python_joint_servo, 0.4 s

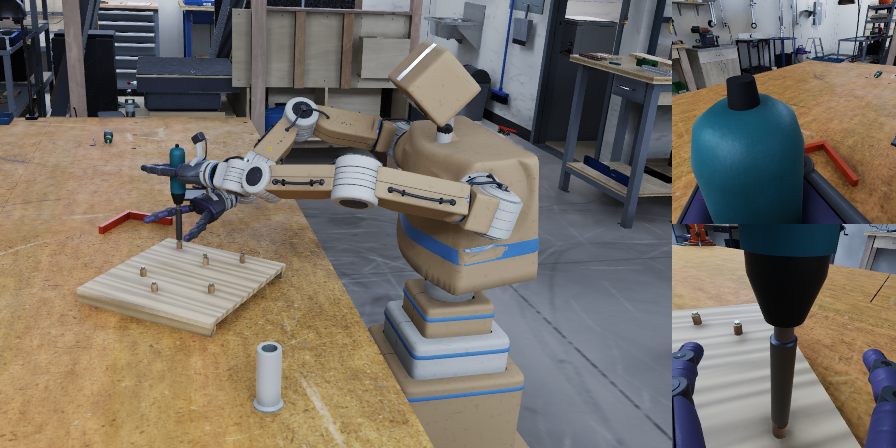R joints 113 12 -133 78 11 -24 -149, 690 -17 847, 80 56 -21, 57 -82 0, 126, tips 0 -75 146, 0 74 147. L joints 114 1 -122 53 10 -2 -148, 702 -85 971, 67 -73 -8, -74 -68 1, 0, tips 0 -23 143, 0 -30 157. Torso joints 257. Base. Camera 707 1523 1440, -24 -91 -35, -97 23 5
right.servo_j([1.975, 0.217, -2.315, 1.355, 0.195, -0.410, -2.605])
right.gripper.move(0.126)
right.move_thumb(0.000, -0.075, 0.146)
right.move_index(0.000, 0.074, 0.147)
left.servo_j([1.989, 0.013, -2.123, 0.925, 0.166, -0.030, -2.586])
left.gripper.move(0.000)
left.move_thumb(0.000, -0.023, 0.143)
left.move_index(0.000, -0.030, 0.157)
torso.move(0.257)
base.move(0.000, 0.000, 0.000)

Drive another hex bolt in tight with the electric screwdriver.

right.servo_j([1.977, 0.218, -2.314, 1.358, 0.194, -0.412, -2.605])
right.move_thumb(0.000, -0.074, 0.146)
left.servo_j([1.990, 0.013, -2.120, 0.926, 0.170, -0.031, -2.586])
left.move_thumb(0.004, -0.057, 0.110)
left.move_index(-0.004, 0.027, 0.138)
